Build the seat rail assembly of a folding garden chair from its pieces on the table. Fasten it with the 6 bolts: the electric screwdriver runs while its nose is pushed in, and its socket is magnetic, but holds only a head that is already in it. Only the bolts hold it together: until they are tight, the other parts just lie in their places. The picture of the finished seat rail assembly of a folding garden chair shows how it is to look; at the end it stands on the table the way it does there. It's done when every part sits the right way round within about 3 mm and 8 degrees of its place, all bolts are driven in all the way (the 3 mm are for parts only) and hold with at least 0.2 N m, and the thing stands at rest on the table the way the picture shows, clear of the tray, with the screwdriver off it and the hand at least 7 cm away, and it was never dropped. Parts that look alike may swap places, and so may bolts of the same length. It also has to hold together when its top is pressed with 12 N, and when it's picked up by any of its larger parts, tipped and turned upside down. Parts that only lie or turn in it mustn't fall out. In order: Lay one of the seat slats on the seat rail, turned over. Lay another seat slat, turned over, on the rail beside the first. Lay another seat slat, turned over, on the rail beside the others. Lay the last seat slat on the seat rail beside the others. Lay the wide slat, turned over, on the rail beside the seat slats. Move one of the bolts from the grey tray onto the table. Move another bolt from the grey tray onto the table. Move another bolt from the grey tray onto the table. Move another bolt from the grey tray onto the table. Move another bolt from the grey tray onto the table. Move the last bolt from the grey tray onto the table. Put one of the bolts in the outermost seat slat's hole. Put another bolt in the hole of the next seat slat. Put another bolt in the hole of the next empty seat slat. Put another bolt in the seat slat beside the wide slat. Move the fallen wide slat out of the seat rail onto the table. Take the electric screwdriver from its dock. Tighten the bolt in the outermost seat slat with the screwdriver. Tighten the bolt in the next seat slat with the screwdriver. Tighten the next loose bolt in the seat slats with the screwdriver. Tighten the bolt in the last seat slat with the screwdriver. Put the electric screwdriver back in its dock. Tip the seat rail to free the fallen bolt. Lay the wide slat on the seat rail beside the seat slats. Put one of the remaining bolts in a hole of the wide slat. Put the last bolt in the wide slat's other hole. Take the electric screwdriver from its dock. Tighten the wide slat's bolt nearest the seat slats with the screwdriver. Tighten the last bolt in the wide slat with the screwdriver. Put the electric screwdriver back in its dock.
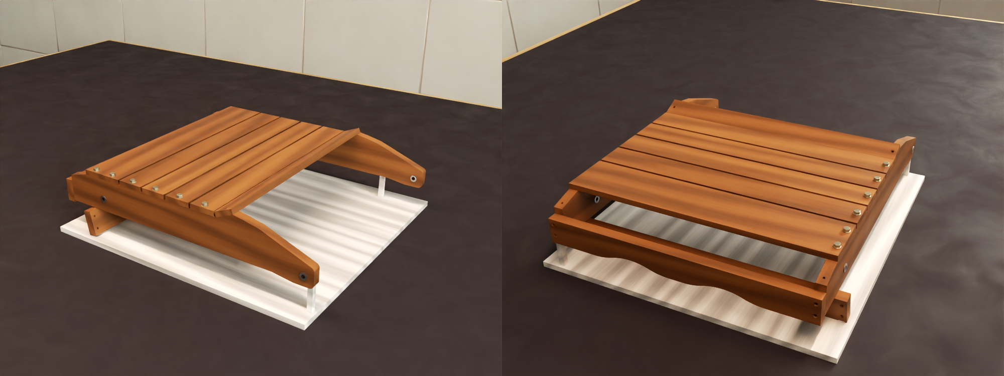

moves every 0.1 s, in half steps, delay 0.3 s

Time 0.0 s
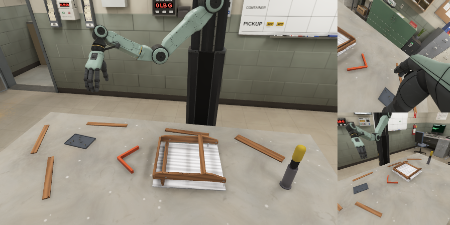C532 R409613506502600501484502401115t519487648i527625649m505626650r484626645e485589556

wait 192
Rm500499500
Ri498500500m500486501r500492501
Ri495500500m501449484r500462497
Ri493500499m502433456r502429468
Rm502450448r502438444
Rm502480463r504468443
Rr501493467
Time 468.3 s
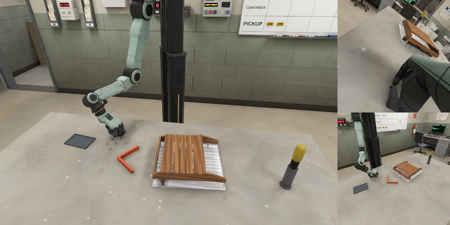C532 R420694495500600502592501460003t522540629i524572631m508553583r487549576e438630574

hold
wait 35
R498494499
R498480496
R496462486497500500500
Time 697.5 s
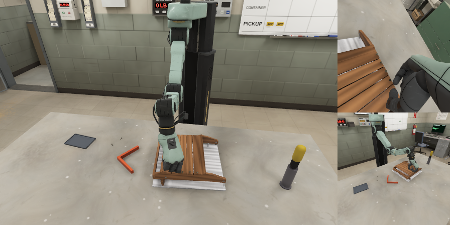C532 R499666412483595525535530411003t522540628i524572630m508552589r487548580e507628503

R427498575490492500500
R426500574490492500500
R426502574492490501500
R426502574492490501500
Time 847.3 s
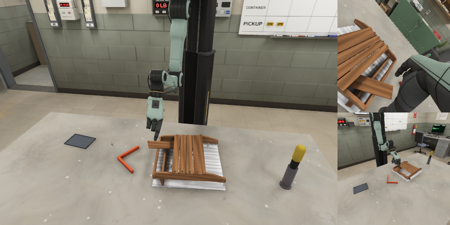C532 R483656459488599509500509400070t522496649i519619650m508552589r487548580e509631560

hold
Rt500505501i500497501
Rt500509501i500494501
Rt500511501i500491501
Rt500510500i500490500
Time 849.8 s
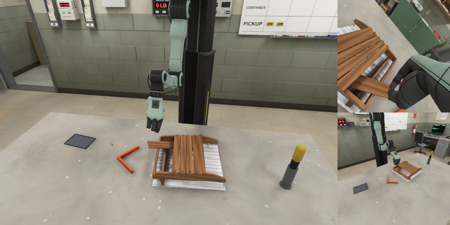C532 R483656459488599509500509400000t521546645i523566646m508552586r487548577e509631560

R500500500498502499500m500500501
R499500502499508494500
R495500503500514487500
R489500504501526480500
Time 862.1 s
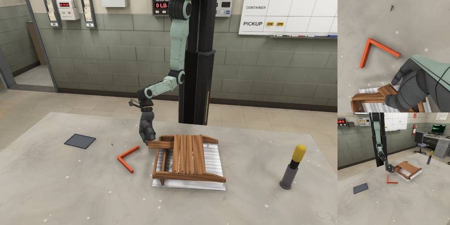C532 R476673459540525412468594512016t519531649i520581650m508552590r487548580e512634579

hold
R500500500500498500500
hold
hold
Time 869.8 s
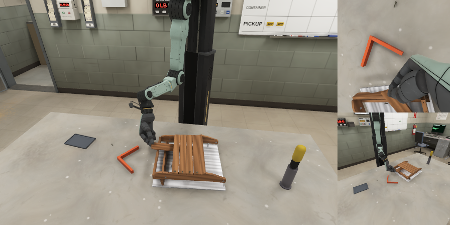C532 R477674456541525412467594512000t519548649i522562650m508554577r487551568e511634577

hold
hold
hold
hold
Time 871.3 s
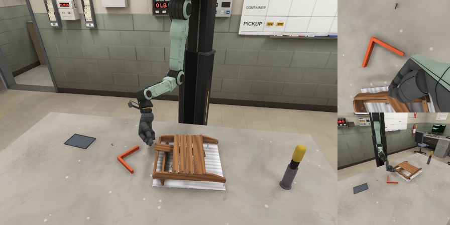C532 R475673456541525412467594512000t519550648i523561649m508554577r487551568e511634576

R469490491
R468490492
R468492492
R469492491
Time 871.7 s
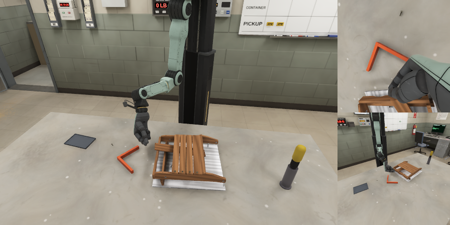C532 R469671454541525412468594512000t519550648i523561649m508554577r487551568e508633573

R468490489
R469492491
R468490492
R465490493
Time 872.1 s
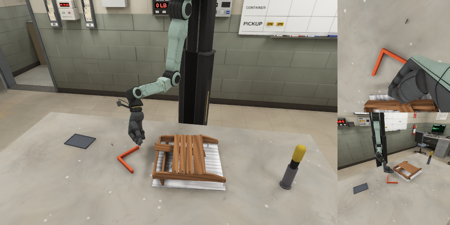C532 R463669452541525412468594512000t519550648i523561649m508554577r487551568e504632569

R460488489497500500500
R459488488496500502500
R454486487494500501500
R453486488494498501500
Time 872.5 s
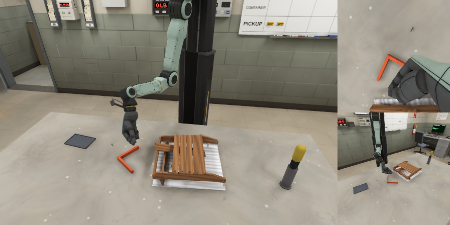C532 R454667450541525412468594511000t519550648i523561649m508554577r487551568e499630565

R455480489493496505500
R461472492493494509500
R477456494493490518500
R496444499494486526500
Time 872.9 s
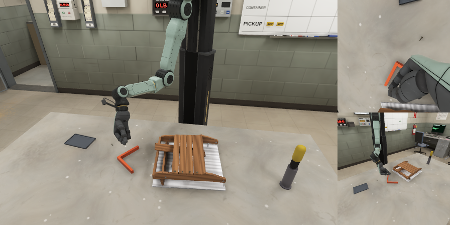C532 R445664447541521412467594507000t519550648i523561649m508554577r487551568e493628560

R512440502495484532500
R520440503497484533500
R527440504497484533500
R532442505498484532500
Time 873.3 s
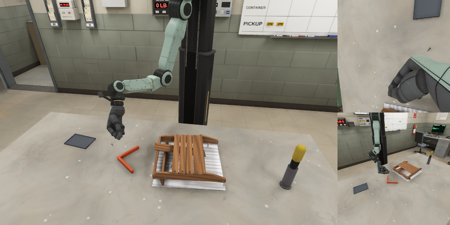C532 R441654447546524415452588498000t519550648i523561649m508554577r487551568e490627558

R535444507498484532500
R539446508498486532500
R544452509501486531500
R544452509501486531500
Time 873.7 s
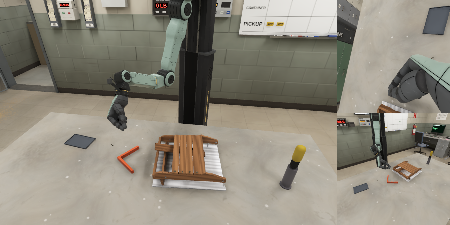C532 R447641448549535420432572490000t519550648i523561649m508554577r487551568e494628560

R547454509502488530500
R549458509503488531500
R549458509503488531500
R550458512505490529500
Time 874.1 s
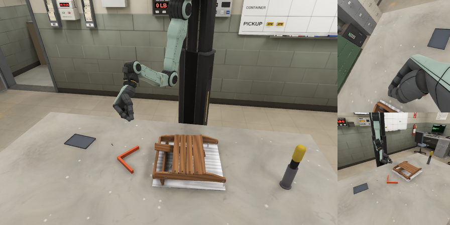C532 R455632450547546424419556483000t519550648i523561649m508554577r487551568e499630562

R550454512504492527500
R547452509503492525500
R542452508504494524500
R538454507504496521500
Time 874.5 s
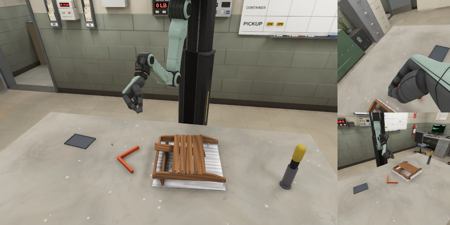C532 R467622454539560430408533478000t519550648i523561649m508554577r487551568e504631563

R527464504502496514500
R517476504501496508500
R509488502
hold
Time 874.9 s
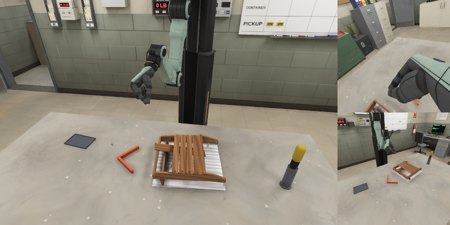C532 R475612456530568433405517475000t519550648i523561649m508554577r487551568e508631561

hold
hold
hold
hold
hold
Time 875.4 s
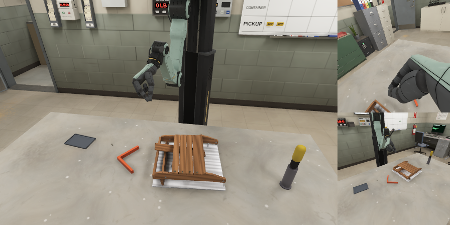C532 R477610456529569434405515474000t519550648i523561649m508554577r487551568e508631560

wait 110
Rt501505498i500497499
Rt500493502i498512503m500499501
Rt501474504i497538504m500499505r500499503
Rt498453503i496552501m500500507r500499506
Rt502455500i498548496m500499505r500497508
Rt501467496i500527495m500500503r500498508
Rt501480496i501512497m500499506
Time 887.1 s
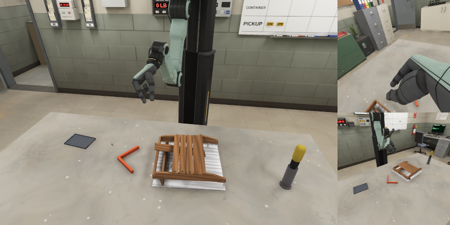C532 R477610456529569434405515474005t519541651i521576653m508553579r487550569e508631560

Rt500489497i501504499r500501503
hold
hold
Rt500505501i500498501
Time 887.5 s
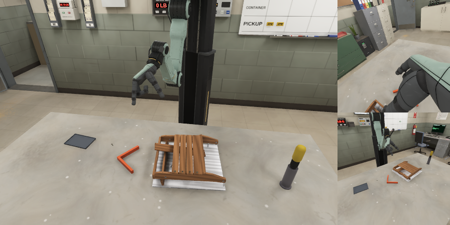C532 R477610456529569434405515474079t519490648i519624649m508552587r487548579e508631560

R500506497502494504500t500509501i500495501
R501514496505486509500t500511501i500492501
R501524496510474516500t500511500i500491501
R504532495512464520500t500510500i500490500
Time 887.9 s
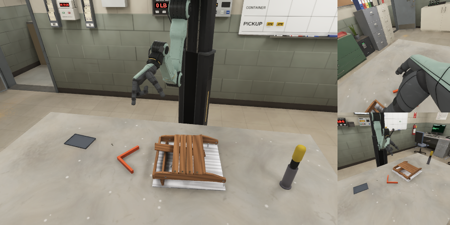C532 R477610456529569434405515474080t520489648i520624649m508552589r487549580e508631560

R505536494512462523500t500510500i500490500
R506538492514460524500t500509497i500490500
R509538492514460524500t500510490i499490495
R506538492514460524500t501511484i500490490
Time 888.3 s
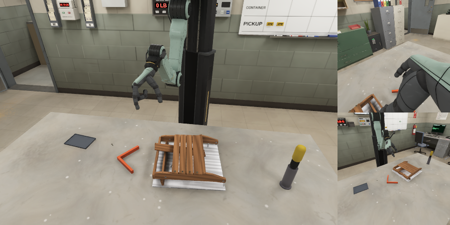C532 R477616455533578447412506453057t520505649i520610650m508552589r487549580e507631560

R505538494514460524500t501507486i501491485
R508538493514460524500t501505490i501496492
R509538492514460524500t501502495i502496492
R509538492514460524500t501503497i500500501r500500499
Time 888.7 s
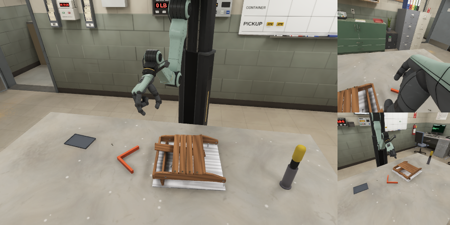C532 R479625455531589467431497428035t521519636i520596642m508552589r487549580e506630560

R511540493514458524500t501506498i500496502m500500498r500500497
R511542493514458524500t500509498i500492502m500500496r500500496
R509540492514460524500t501512497i502486497r500500496
R509540492514462524500t501511497i502487496m500500496r500500497
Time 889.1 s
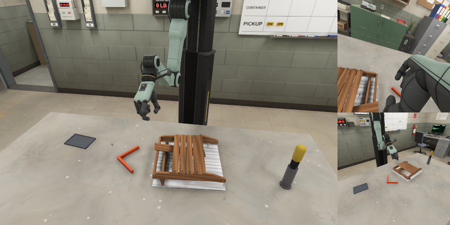C532 R480634454521597486457496410029t522524629i521592635m508552589r487549580e505629557

R511546493514462524500t500491502i500507495m500500504r500500504
R512552494512464520500t499487503
R511558496509474515500r500500504
R510560497505486509500
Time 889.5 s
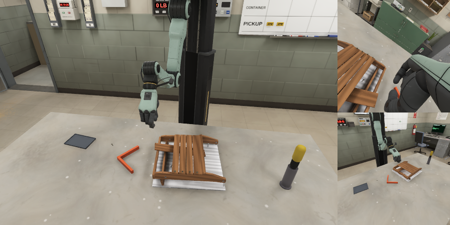C532 R481644452504600501488502401009t523536626i523577633m508552584r487549575e505628554

R507558501
R507554501
R507552501
R506550499
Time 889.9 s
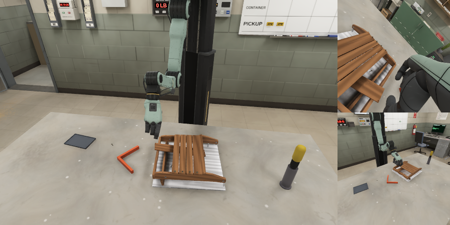C532 R483655452494600507504508400029t522523629i522590630m508552590r487549580e507628554

R504538501
R504524501
R503512500
hold
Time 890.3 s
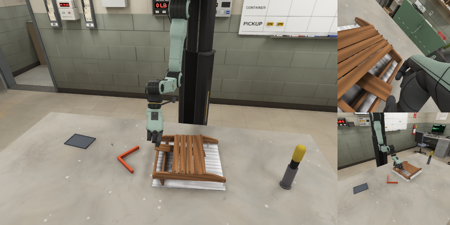C532 R484668452494600508504508400029t522523629i522590630m508552590r487549580e508630557

hold
hold
hold
hold
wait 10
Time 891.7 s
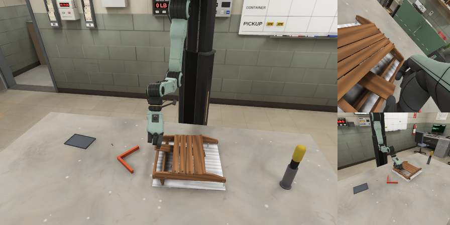C532 R485670452494600507504507400029t522523629i522590630m508552590r487549580e509630558

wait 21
R498504499
R497518500
R496528499502500501500
R497530500
R498522499
R499518502500502500500
R499510502
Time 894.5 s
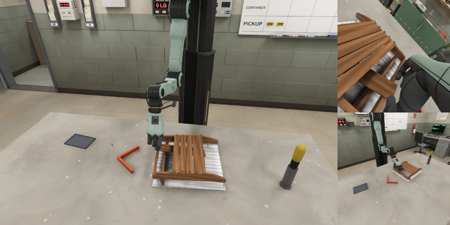C532 R484674452493599508504508400029t522523629i522590630m508552590r487549580e508630558

R500504500
R500502500
hold
hold
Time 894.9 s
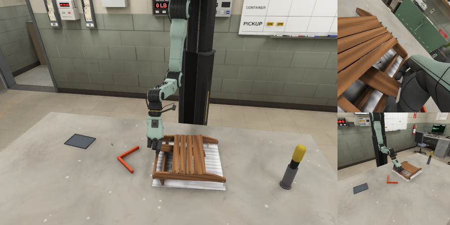C532 R484678452493599508503508400029t522523629i522590630m508552590r487549580e509630559

hold
hold
R500502500
hold
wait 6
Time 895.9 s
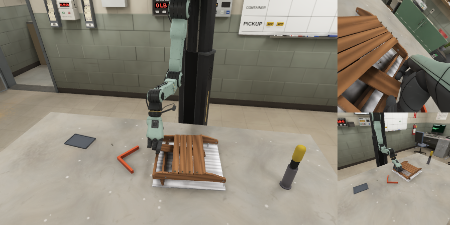C532 R484678452493599508503508400029t522523629i522590630m508552590r487549580e509630559

hold
hold
hold
hold
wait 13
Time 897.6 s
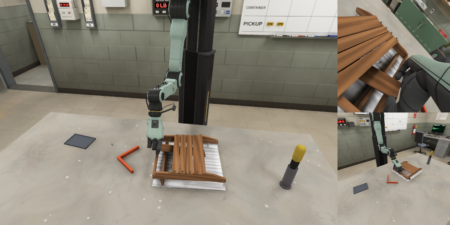C532 R484678452493599508503508400029t522523629i522590630m508552590r487549580e509630559

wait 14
R500502500
Rt500502500i500498500
Rt500505500i500495500
hold
Rt500501500i500499501
R500502500t500503499i500498499m500500499r500500499
Rt501505499i501496499m500500496r500500496
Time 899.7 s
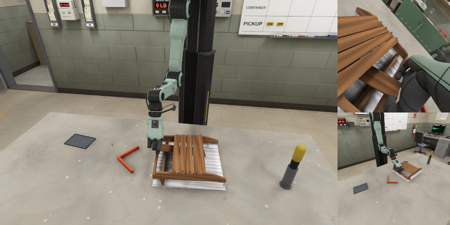C532 R484678452493599508503508400026t522525629i522588630m508552590r487549580e509630559

Ri501495499
Rt501506499i501495499m500500496r500500496
Ri500495499m500500496r500500497
Rt500507498i500494499m500500496r500500497
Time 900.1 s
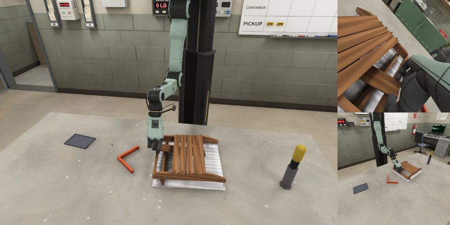C532 R484679452493599508503508400023t522527629i522586630m508552588r487549578e509630559

Ri501494499m500500496r500500497
Rt500508498m500500496r500501497
Ri501494499m500500496r500501497
Rt500506498i500496499m500501497
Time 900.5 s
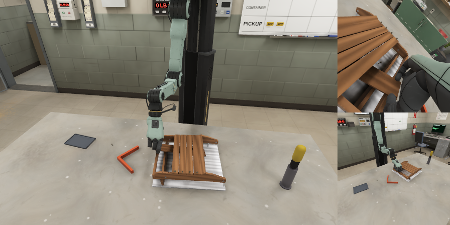C532 R484678452493599508503508400023t523527629i523585629m508552583r487549574e509630559

Rt500505498i500496499m500501499r500501498
R494502501500498500500t500504499i500497501
R490498500497498500500t500505499i500497501m500501500r500501499
R482494501498500503500t500506499i500497500m500501499
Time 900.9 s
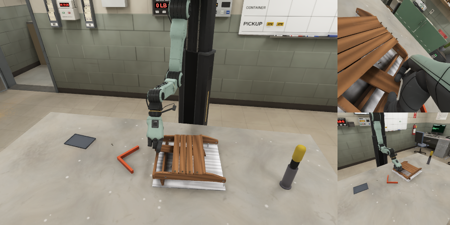C532 R484678452493600507503508400016t522532628i523580628m508553578r487550570e509630559

R472490500t500506499i500496500r500501499
R466490498500500503500i500496500m500500499
R463490498t500504500i500496500m500500499
R460492499498500499500t500504500i500496500
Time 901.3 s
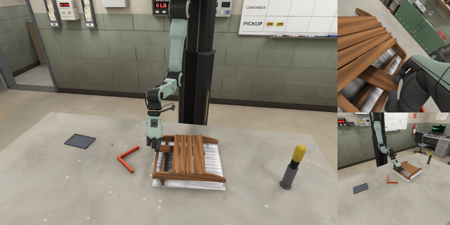C532 R483678452493600506504506400011t523535627i524577628m508554577r487551569e508630559

R510504500500500500500t500504499
Rt500504499i500496499
R514502501t500504499i500496499
hold
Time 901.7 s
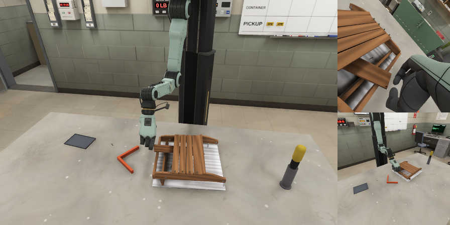C532 R475675451491599506504506400003t523541627i524572628m508554576r487552568e506630557

Rt500503500i500497500
Rt500503500i500497500
Rt500503500i500497500
Rt500503500i500497500
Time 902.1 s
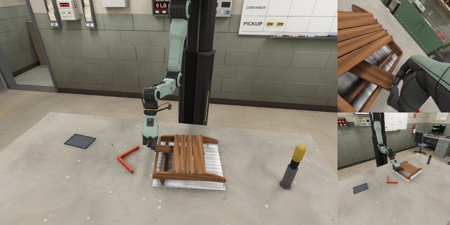C532 R477676451491599506504506400000t523547626i525567627m508554576r487552568e507630558

Rt501504499i501497499
Ri501496499
Rt501504499
hold
